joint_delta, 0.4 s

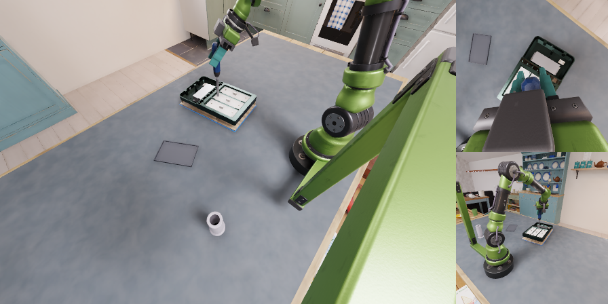R joints 22 15 15 101 18 56 -93, 476 26 217, 38 42 -82, 76 -64 3, 31. Camera 27 448 533, 36 -41 -84, -75 -67 0

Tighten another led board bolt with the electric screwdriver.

R498498498500493501504469
